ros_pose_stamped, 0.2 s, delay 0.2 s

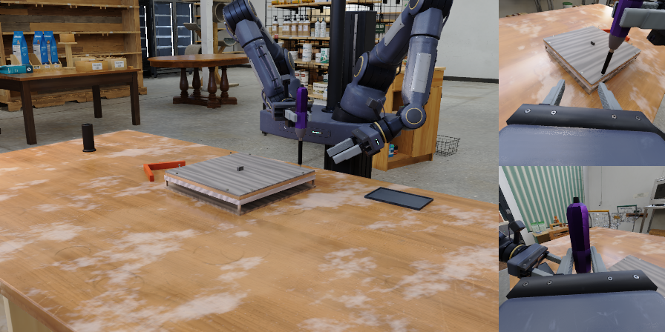R 464 189 194, 62 78 -2, 78 -62 0, 30. L 448 290 100, 61 -65 -45, -73 -69 0, 64. Base. Camera 1568 932 431, -74 -62 -27, -64 76 0
right_pose: {position: {x: 0.4645, y: 0.1886, z: 0.1944}, orientation: {x: -0.645, y: -0.310, z: -0.629, w: 0.304}}
right_gripper: {position: 0.0303}
left_pose: {position: {x: 0.4478, y: 0.2896, z: 0.1005}, orientation: {x: 0.783, y: -0.337, z: 0.481, w: 0.206}}
left_gripper: {position: 0.0643}
base: {forward: 0.0000, left: 0.0000, turn_left: 0.000}

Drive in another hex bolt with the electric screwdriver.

right_pose: {position: {x: 0.4645, y: 0.1871, z: 0.1916}, orientation: {x: -0.647, y: -0.307, z: -0.627, w: 0.307}}
right_gripper: {position: 0.0000}
left_pose: {position: {x: 0.4477, y: 0.2898, z: 0.1005}, orientation: {x: 0.783, y: -0.337, z: 0.481, w: 0.206}}
